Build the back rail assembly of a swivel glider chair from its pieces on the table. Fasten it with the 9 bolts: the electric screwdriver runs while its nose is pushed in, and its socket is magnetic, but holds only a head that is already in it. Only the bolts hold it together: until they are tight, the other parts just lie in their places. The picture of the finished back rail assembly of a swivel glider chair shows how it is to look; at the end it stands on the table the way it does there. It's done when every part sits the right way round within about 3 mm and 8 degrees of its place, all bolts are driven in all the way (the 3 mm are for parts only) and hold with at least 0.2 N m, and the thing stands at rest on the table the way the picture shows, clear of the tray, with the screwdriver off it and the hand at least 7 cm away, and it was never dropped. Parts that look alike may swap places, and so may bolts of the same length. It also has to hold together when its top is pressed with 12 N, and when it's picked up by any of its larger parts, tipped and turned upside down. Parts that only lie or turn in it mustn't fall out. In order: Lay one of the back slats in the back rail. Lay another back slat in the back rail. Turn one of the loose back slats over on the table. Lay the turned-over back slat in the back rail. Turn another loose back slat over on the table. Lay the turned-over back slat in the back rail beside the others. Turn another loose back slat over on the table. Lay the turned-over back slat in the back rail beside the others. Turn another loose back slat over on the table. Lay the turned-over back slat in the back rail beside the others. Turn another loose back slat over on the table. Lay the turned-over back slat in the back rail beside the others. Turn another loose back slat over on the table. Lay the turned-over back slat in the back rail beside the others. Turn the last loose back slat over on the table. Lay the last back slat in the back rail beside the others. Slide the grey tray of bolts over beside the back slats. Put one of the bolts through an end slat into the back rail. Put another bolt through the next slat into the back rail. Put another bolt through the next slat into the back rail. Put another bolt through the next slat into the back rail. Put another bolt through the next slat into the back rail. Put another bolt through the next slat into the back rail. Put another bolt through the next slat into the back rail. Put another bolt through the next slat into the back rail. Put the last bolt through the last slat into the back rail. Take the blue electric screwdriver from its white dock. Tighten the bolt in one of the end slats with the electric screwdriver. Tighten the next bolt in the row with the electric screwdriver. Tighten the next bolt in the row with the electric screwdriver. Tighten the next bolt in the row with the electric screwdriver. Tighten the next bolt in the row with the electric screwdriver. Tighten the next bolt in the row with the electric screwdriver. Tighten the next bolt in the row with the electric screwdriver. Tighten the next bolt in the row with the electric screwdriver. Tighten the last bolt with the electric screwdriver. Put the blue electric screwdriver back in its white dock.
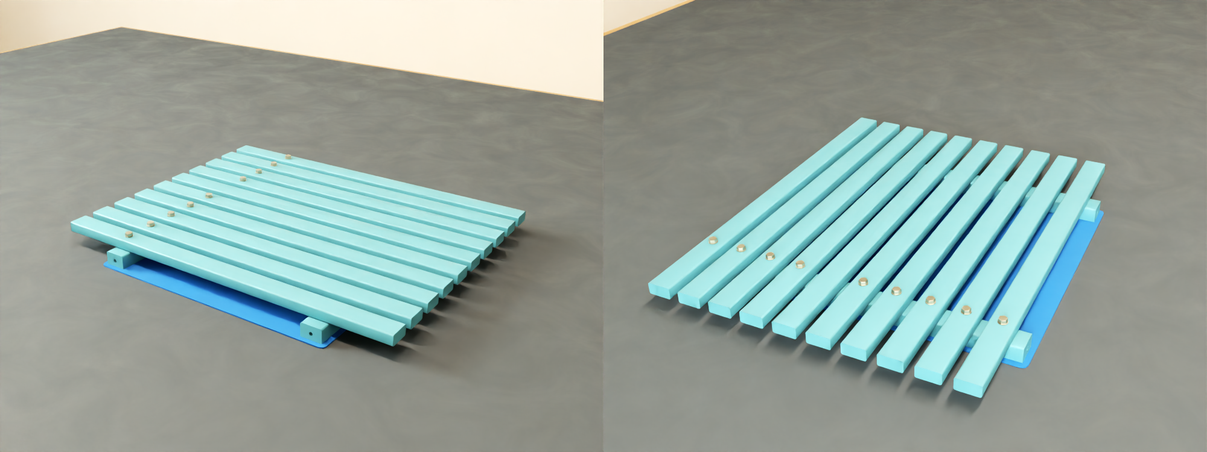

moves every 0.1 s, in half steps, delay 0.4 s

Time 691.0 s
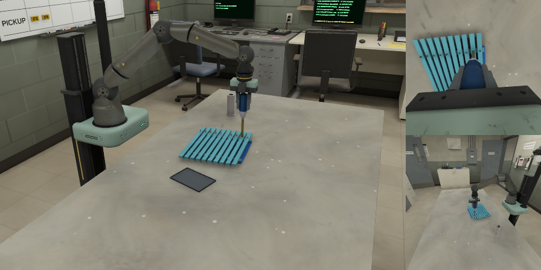C525 R544644619500600500594500467033e460564646

hold
hold
R501514502
hold
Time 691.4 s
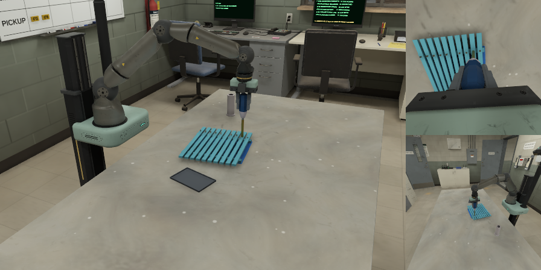C525 R544644619500600501594500467033e460564646

hold
hold
hold
hold
